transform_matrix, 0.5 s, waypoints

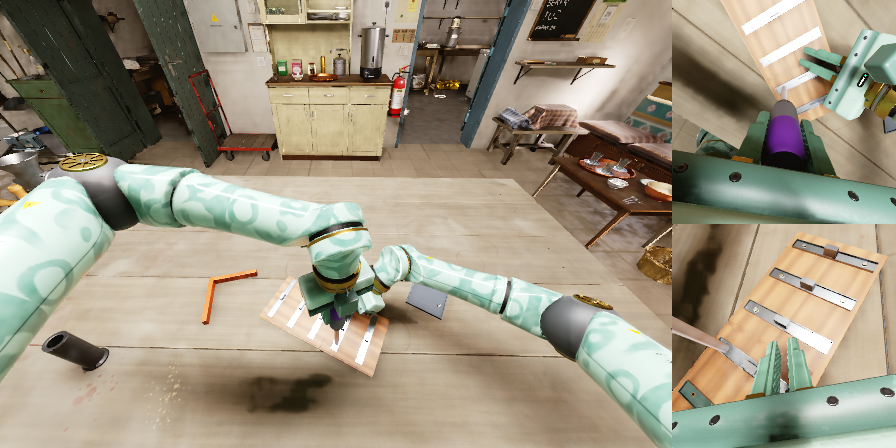R 435 6 784, -22 67 -71, 95 32 1, 10. L 360 5 931, 0 0 -100, 43 -90 0, 33. Base. Camera 164 2 1339, 73 2 -68, 2 -100 0
right matrix: -0.228 0.948 -0.220 0.435 0.668 0.317 0.674 0.006 0.709 0.006 -0.705 0.784; gripper: 0.010
left matrix: 0.901 0.434 0.000 0.360 0.434 -0.901 -0.004 0.005 -0.002 0.004 -1.000 0.931; gripper: 0.033
base: 0.000 0.000 0.000

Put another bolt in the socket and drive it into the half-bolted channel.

right matrix: -0.224 0.949 -0.223 0.434 0.673 0.316 0.669 0.007 0.705 0.000 -0.709 0.778
left matrix: 0.902 0.432 -0.005 0.360 0.432 -0.902 -0.005 0.005 -0.007 0.002 -1.000 0.927; gripper: 0.023
